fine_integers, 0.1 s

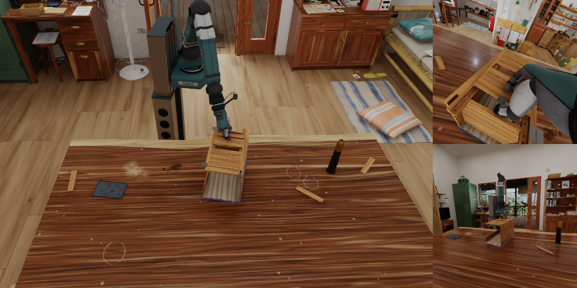R 335 -459 202, 39 0 -92, 0 -100 0, 10, tips 18 28 107, 18 63 109, 7 45 63. Base. Camera 437 -1648 1282, -10 72 -69, 99 15 1
33526,-45895,20234,30761,62,6259,1031,1830,2843,10746,1767,6256,10924,667,4493,6283,0,0,0

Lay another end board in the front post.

33454,-45901,20328,30765,64,6265,1491,1830,2444,10845,1767,6656,10924,669,4502,6284,-8,0,2
